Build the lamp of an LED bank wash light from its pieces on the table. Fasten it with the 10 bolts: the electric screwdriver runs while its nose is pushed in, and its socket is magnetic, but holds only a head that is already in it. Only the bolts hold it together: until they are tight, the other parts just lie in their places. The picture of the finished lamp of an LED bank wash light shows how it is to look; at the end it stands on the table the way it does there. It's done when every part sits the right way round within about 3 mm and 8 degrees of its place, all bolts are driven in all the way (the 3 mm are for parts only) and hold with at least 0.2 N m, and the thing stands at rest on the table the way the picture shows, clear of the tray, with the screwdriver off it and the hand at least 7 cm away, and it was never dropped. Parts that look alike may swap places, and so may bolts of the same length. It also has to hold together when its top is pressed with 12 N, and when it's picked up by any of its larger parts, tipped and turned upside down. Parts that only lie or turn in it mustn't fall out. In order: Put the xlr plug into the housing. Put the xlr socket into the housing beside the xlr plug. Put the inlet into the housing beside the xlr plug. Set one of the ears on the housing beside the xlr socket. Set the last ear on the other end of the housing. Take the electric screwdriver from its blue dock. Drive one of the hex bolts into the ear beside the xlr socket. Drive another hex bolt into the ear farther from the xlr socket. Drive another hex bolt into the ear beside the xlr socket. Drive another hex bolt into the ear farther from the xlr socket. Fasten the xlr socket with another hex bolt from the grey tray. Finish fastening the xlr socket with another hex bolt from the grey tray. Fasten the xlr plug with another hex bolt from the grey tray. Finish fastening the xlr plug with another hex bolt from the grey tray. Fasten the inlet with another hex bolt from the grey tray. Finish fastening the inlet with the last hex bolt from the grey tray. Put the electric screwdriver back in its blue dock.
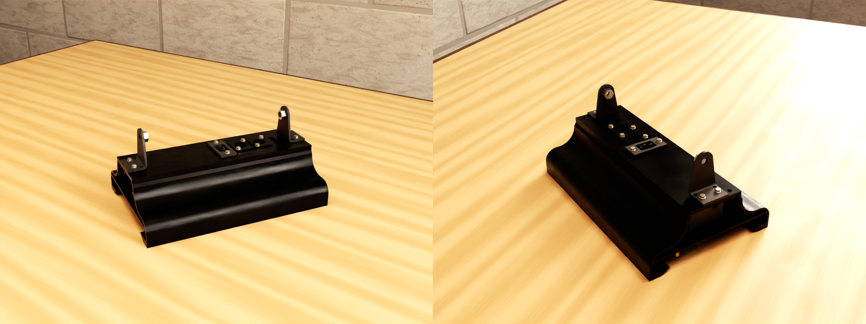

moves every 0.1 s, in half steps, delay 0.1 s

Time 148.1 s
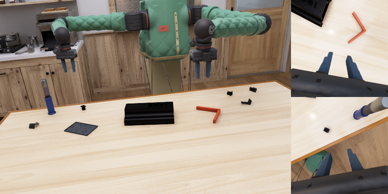C523 R379604601500600500401500514042e341543725 L560598524498600502598501522037e655552604

R531576470500544500500 L547534569503488503500
R528570469498542501500 L549532568505488502500
R531574470498542501500 L551532570505488502500
R531576470500542500500 L550534568503488503500
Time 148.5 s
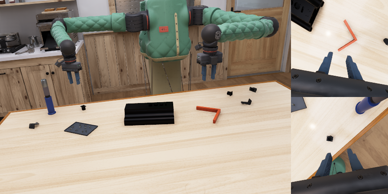C523 R385621594500600500411500546042e341544713 L570606538497600504595501531037e670558612

R531572470500542500500 L550532566503488503500
R530568472498538501500 L549534568503488501500e549518544
R526558478498528501500e505508439 L549534568503488501500
R516542487498518501500 L549534570505488502500
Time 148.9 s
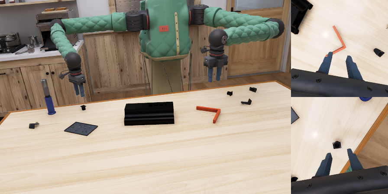C523 R391637588500600501428499570042e341545700 L581614553495600505592502540037e683563623

R507524495500510500500 L550536568505488502500
R502506499 L550530566503488501500e545512550
R501502502 L550536568503488501500
L548536567503488503500
